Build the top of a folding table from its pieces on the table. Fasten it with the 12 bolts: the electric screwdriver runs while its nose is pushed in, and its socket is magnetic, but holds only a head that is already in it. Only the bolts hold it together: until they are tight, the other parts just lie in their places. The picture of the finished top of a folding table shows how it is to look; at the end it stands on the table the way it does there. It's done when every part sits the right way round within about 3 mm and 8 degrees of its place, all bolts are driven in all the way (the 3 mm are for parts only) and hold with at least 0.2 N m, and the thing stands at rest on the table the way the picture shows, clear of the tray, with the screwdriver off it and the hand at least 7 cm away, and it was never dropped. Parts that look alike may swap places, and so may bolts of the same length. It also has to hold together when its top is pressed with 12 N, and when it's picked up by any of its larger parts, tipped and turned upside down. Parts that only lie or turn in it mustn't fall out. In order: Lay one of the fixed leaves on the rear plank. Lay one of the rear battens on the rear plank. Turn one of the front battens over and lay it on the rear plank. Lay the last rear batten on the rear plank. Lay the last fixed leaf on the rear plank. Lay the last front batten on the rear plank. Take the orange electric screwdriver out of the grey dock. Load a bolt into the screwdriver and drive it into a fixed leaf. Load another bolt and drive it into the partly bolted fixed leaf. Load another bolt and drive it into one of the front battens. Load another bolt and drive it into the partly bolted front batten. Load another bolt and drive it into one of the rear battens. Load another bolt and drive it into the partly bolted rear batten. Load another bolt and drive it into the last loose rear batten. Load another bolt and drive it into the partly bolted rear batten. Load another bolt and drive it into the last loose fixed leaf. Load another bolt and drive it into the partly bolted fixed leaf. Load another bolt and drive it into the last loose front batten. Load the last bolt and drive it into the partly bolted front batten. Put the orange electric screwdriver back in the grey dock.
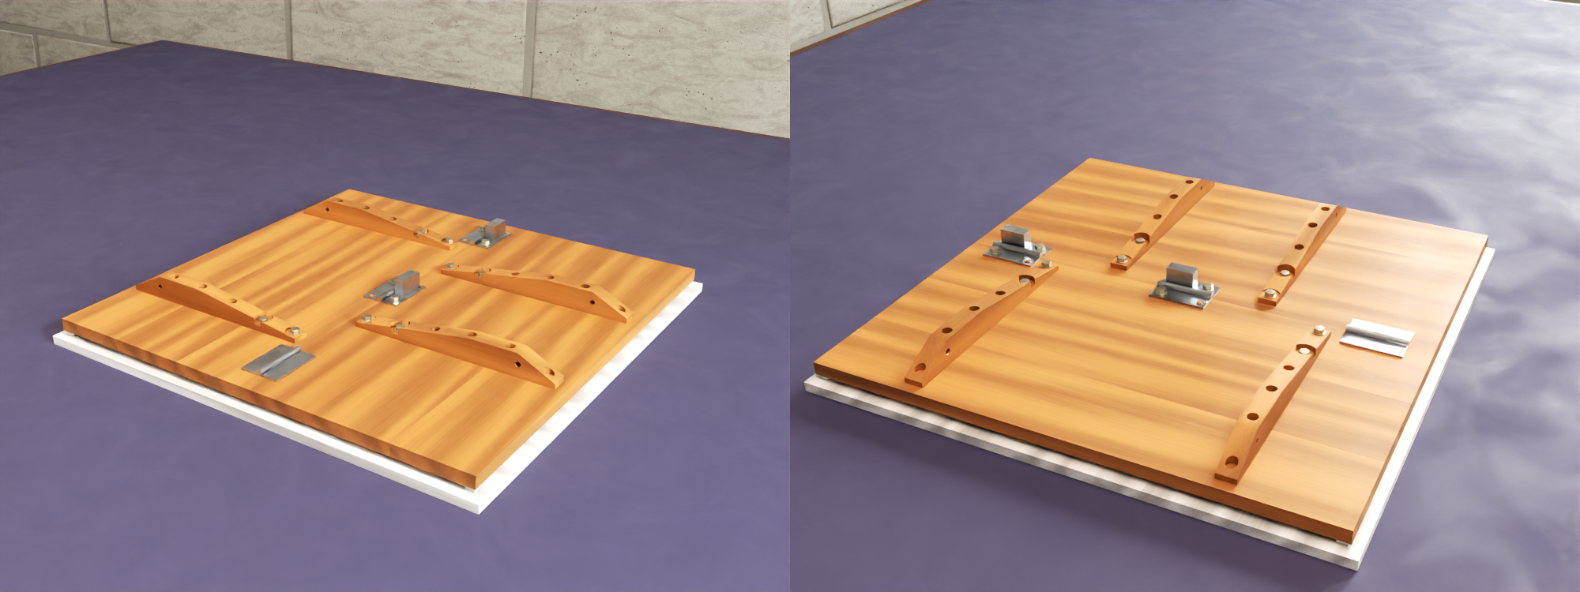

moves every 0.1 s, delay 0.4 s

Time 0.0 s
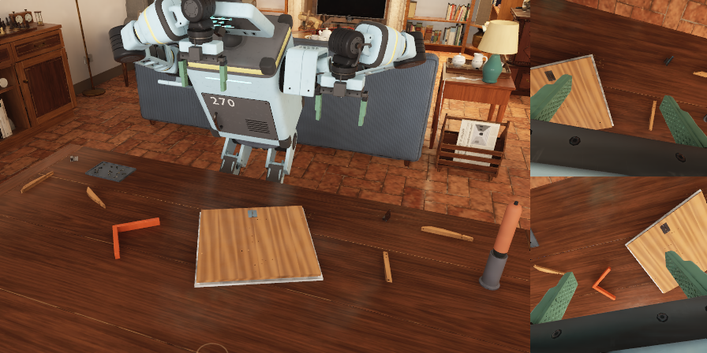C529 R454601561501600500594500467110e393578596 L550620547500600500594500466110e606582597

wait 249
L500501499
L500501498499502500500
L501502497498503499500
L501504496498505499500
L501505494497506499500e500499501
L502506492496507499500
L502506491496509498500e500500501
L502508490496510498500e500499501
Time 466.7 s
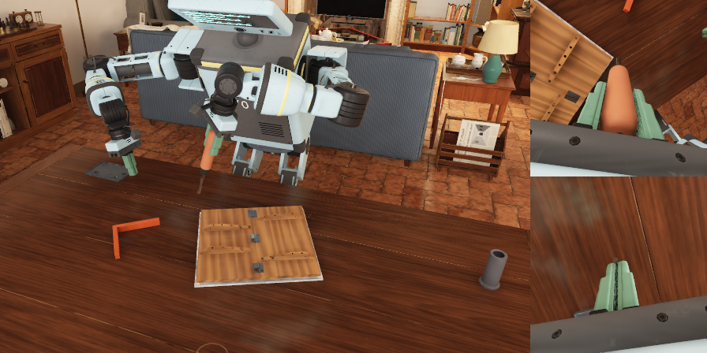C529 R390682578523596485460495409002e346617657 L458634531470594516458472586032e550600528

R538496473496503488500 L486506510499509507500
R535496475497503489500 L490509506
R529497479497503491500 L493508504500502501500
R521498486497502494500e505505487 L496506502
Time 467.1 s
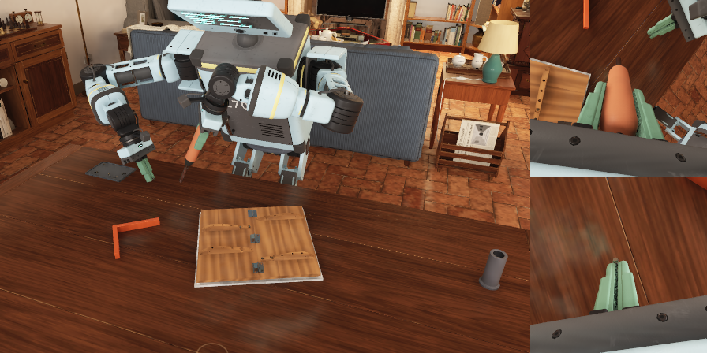C529 R407680566539589477455497411002e347622645 L449633539459588522489471595032e546604528

R512499492498501496500 L498503502
R505499497 L500501501
hold
R500499500
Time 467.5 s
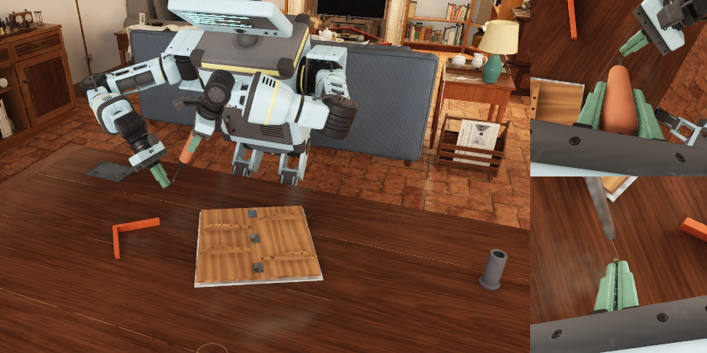C529 R423679555551581471451500413002e350628633 L445637541457587525496471596032e543608528

hold
hold
hold
hold
L500499500500500501500
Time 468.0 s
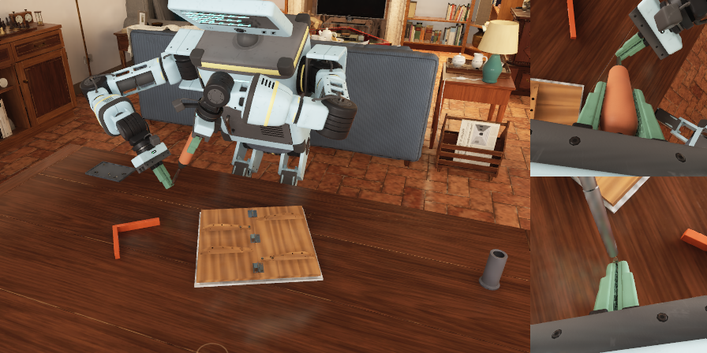C529 R424679554552580470450500413002e350628633 L444638542457587525496471596032e543608528

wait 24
L499501501
L498503502
L498504502
L498503501
hold
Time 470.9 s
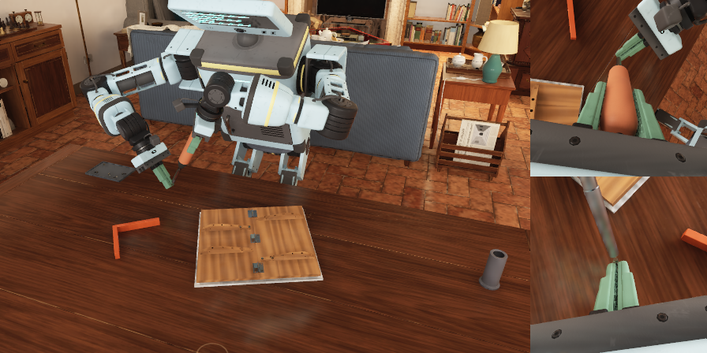C529 R424679554552580470450500413002e350628633 L444638542456586525496471596032e543608528

L500500500502497499500
L500500500505491498500
L500500501507486497500
L500499501508484496500
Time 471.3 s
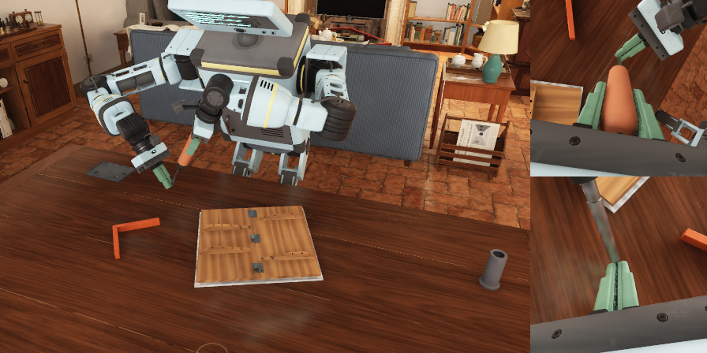C529 R424679554552580470450500413002e350628633 L443639542456586525496471596032e543609528

L500499500508484496500
L500499500508484496500
L500499500508484496500
L499500500508485496500
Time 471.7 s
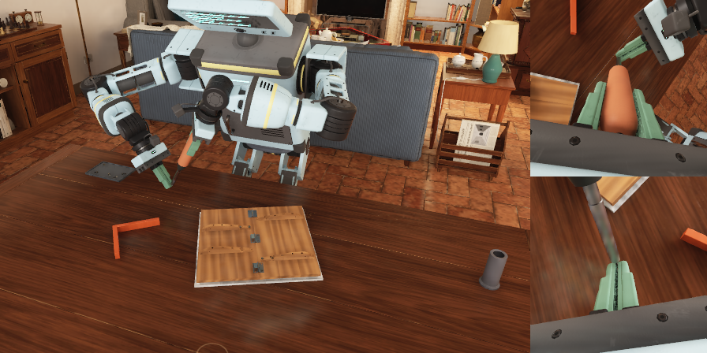C529 R424679554552580470450500413002e350628633 L443640542456587524480464591032e543609528

L499500500508485496500
L500500500508484496500
L500499501508484496500
L500499501508485496500
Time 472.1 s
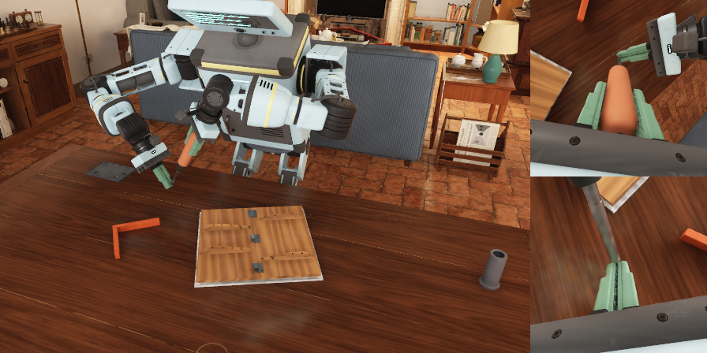C529 R424679554552580470450500413002e350628633 L443640542456587524459457580032e543608528

L500499500508485496500
L500499500508484496500
L500499500508484496500e501494500
L500499500508485496500
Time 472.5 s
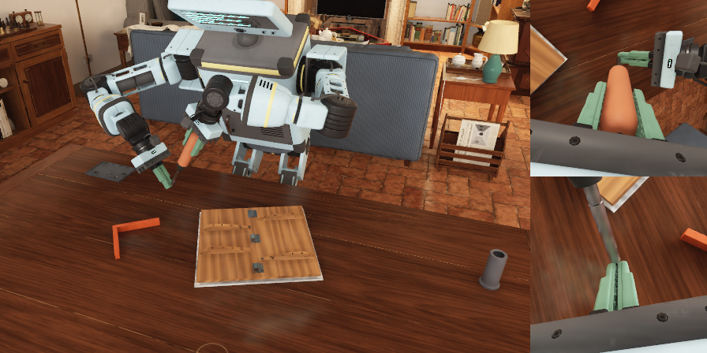C529 R424679554552580470450500413002e350628632 L443640542457587524436451560032e543607528

L500499500507488497500
L500499500503494499500
L500499500501498500500
hold
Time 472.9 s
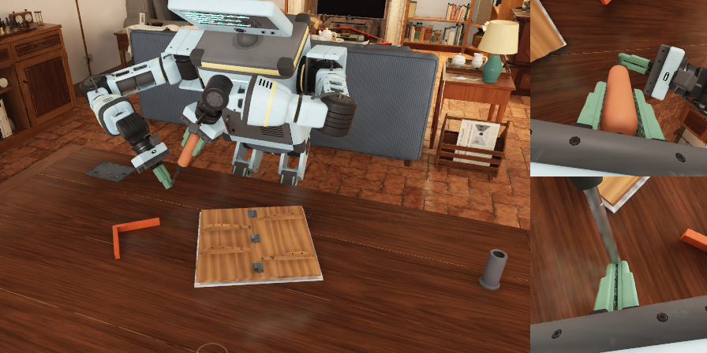C529 R424679554553580470450500413001e350628633 L443640542457587525421450537032e543605528

hold
hold
hold
hold
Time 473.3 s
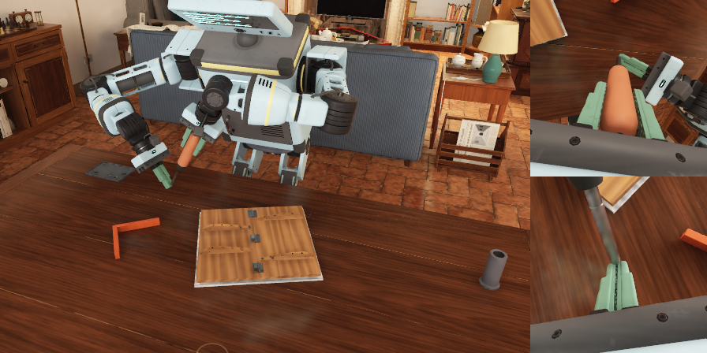C529 R424679554552580470450500413001e350628633 L443640542457587525417451527032e543605528

hold
hold
hold
hold
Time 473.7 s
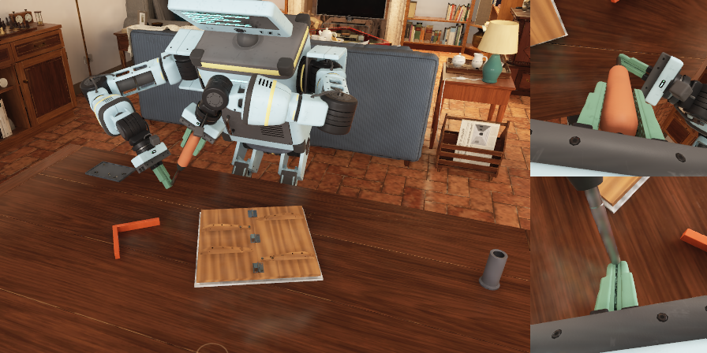C529 R424679554552580470450500413001e350628633 L443640542457587525417451527032e543605528

hold
hold
hold
hold
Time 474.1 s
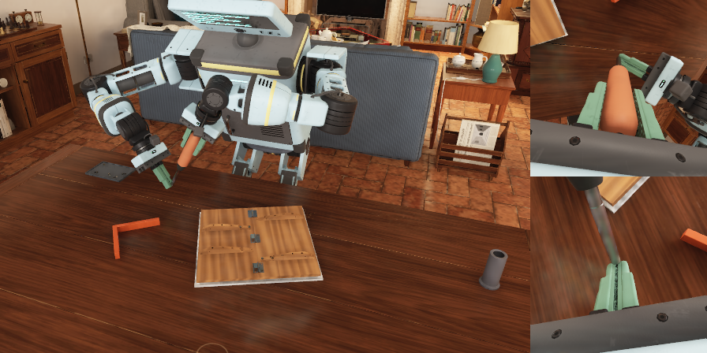C529 R424679554552580470450500413002e350628633 L443640542457587525417451527032e543605528

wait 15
R500501500500500500514
R500501500500500500508
hold
hold
hold
R499499501 L501497500
R498497501 L503495499
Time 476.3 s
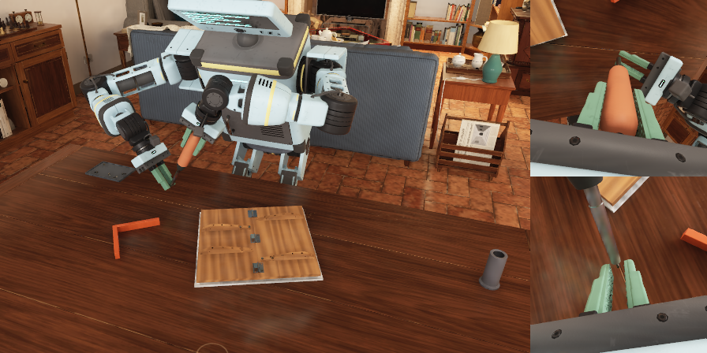C529 R424679554552580470450500413009e350628633 L443640542457587525417451527032e543605528

R492497505500499501500 L507493497499500499500
R484497509501498503500 L512491495499500498500
R474498516501498506500 L519490493498500496500
R466500521501497509500 L526492491496500494500
R459502525503495511500 L531494490495500492500
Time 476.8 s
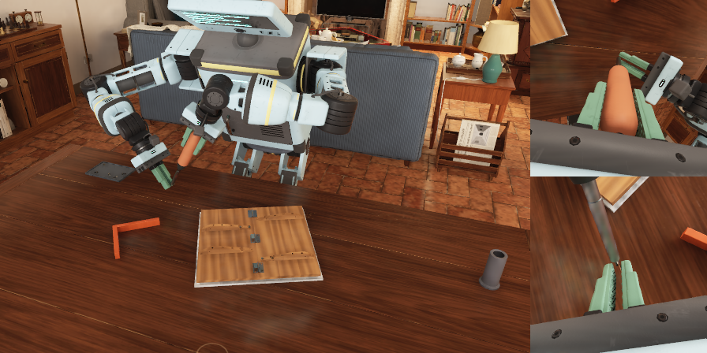C529 R423678554552580470451500413009e350627634 L444639542457587525417451528032e544604528

R455503527504494512500 L534495490495500491500
R453503528503494512500e495483529 L535496489495500491500
R453502527503494512500 L535498489495500491500
R452502528504494512500 L535499489495500490500
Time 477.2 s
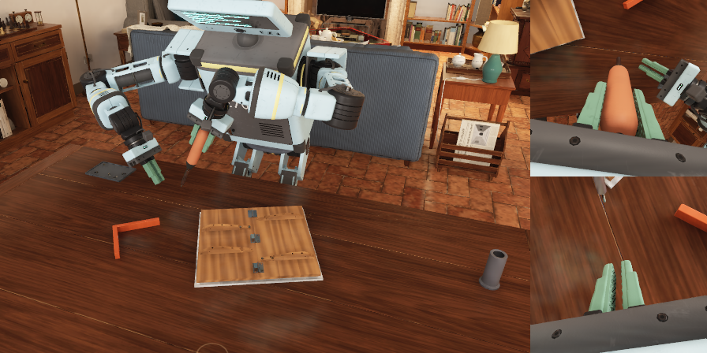C529 R410678562545585474454496411009e347623644 L453636538464591520414459530032e550600528

R453503528505494512500 L534499489495500490500
R452503528505494512500 L534500489495500490500e516490504
R453503528504494512500 L534501490495500490500
R452503528505494512500 L532503490495500491500
